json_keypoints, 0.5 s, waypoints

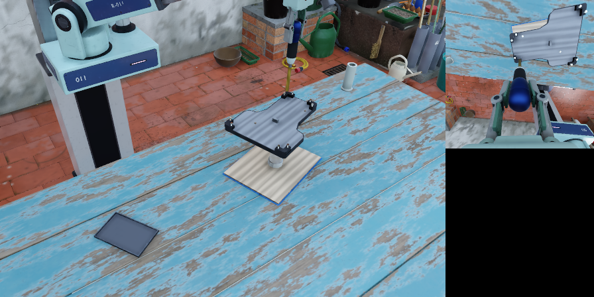R 576 447 405, -3 0 -100, 19 -98 0, 34. Base. Camera 1347 -303 878, -64 42 -65, 55 83 0
{"arm": {"points": [579.7, 447.4, 524.5, 571.4, 473.6, 404.6, 581.4, 420.4, 404.5]}, "base": [0.0, 0.0, 0.000]}

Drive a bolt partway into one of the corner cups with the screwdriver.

{"arm": {"points": [572.3, 444.9, 517.6, 567.1, 454.4, 397.7, 570.9, 434.6, 397.6]}}
